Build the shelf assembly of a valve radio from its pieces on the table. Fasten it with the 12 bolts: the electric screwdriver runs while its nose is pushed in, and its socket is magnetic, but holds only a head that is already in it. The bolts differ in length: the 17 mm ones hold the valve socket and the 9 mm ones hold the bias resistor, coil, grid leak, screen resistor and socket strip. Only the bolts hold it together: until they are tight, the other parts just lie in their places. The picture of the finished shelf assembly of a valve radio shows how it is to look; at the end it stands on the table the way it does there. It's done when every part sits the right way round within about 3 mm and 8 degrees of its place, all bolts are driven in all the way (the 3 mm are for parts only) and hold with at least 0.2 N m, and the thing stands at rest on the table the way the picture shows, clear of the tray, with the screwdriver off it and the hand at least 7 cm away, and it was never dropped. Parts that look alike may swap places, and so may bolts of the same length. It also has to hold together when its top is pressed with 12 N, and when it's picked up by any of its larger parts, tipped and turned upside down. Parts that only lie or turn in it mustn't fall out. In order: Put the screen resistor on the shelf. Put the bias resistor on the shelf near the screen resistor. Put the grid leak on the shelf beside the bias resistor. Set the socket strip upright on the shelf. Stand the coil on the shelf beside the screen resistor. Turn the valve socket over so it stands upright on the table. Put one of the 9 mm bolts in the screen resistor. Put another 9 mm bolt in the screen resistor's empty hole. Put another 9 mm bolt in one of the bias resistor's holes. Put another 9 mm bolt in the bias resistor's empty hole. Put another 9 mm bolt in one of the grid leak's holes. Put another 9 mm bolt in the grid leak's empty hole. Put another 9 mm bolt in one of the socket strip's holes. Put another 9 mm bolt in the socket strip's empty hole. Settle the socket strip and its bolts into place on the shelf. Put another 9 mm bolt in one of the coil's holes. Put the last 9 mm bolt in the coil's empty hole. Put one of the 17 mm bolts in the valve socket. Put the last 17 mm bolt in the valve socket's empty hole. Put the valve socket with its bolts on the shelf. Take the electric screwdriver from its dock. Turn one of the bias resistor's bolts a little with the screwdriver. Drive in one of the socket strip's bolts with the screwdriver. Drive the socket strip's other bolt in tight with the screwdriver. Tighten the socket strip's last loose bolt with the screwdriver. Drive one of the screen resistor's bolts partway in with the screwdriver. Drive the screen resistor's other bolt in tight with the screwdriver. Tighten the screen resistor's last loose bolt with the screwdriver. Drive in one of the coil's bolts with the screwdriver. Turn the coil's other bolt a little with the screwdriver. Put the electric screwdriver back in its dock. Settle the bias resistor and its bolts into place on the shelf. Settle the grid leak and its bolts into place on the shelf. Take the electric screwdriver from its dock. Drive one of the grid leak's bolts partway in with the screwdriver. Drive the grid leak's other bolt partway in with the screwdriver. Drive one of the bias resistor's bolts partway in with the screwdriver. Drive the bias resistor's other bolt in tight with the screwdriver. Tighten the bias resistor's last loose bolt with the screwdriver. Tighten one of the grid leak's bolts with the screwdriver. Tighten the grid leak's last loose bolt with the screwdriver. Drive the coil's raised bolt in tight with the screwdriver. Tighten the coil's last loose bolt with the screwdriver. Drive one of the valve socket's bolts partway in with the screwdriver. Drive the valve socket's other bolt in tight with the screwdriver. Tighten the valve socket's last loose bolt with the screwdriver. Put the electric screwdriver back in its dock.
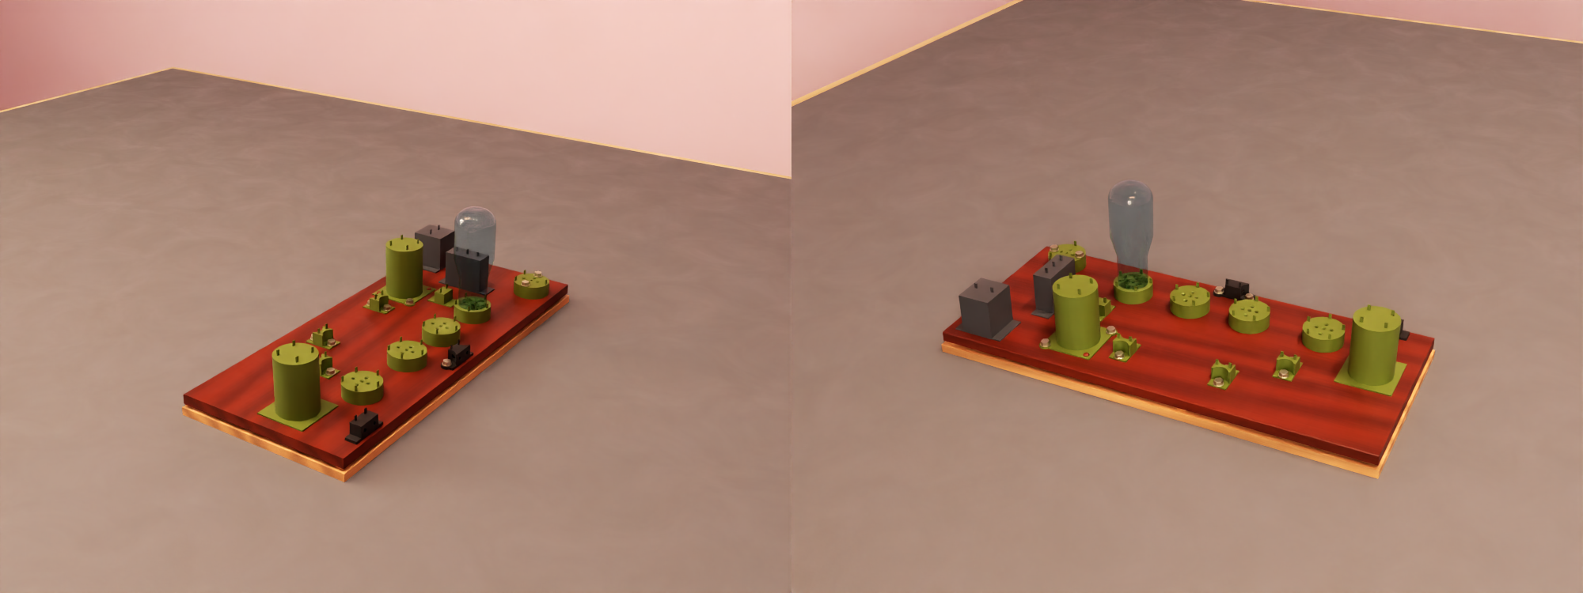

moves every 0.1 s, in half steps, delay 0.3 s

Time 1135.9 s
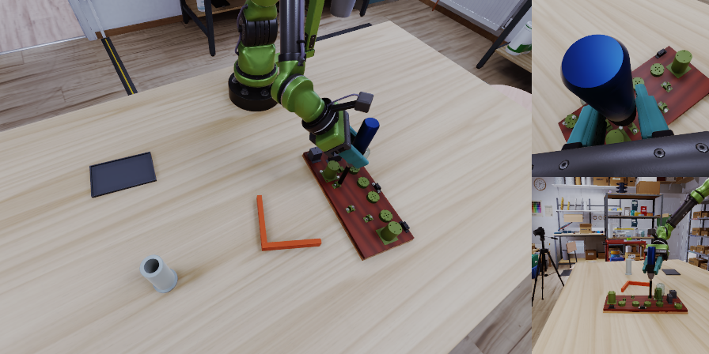C555 R560613347576564493490501400037e508522405

hold
hold
hold
hold
hold
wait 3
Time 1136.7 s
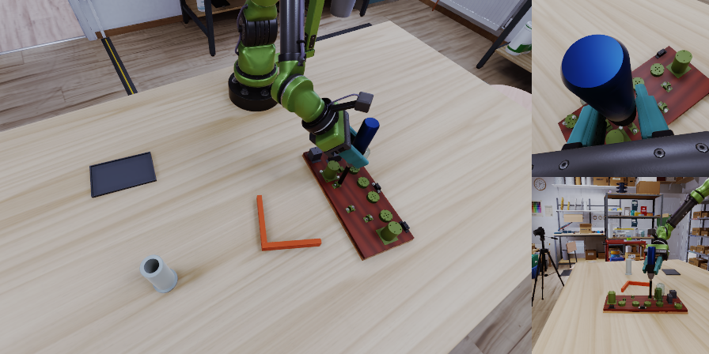C555 R560613347576564493490501400037e508522405

R502502499
R502500499
R500500500
hold
hold
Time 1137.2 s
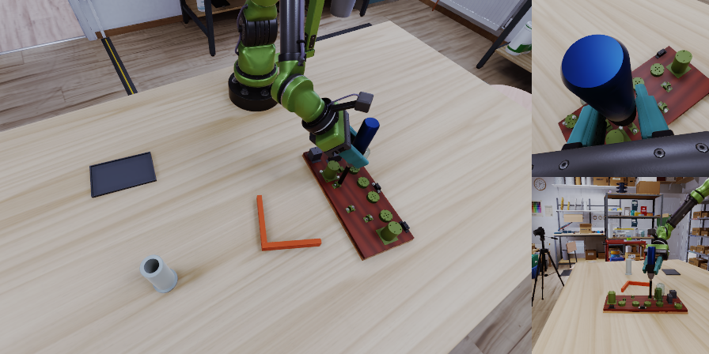C555 R560613346576564493490502400037e508522405

hold
hold
hold
hold
hold
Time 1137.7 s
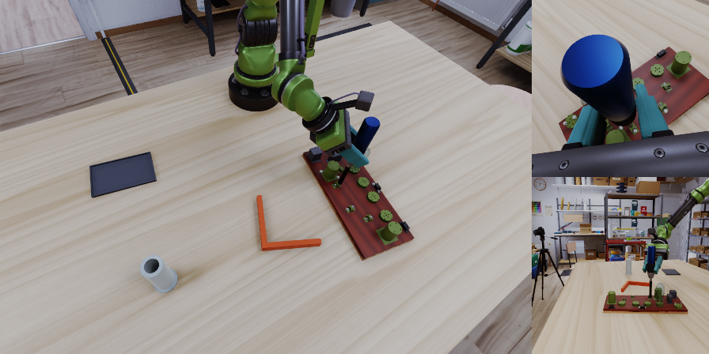C555 R560613347576564493490501400037e508522406

hold
hold
hold
hold
hold
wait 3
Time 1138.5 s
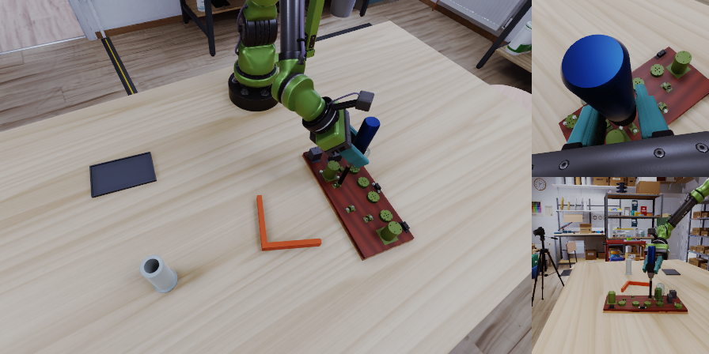C555 R560613347576564493490501400037e508522406

hold
hold
hold
hold
hold
